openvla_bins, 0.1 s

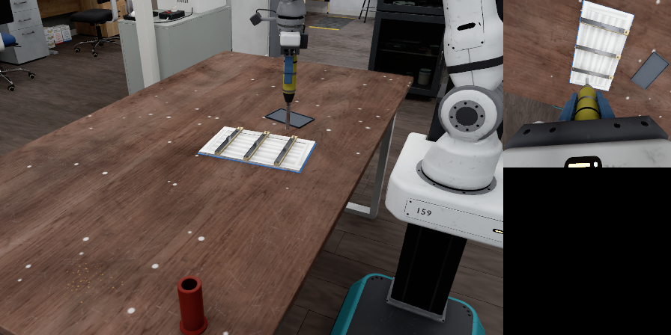R 96 -242 1115, 0 86 51, 5 -51 86, 34. Base. Camera 603, 0 -86 -51

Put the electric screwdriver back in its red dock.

122 134 112 128 119 123 0 128 128 128
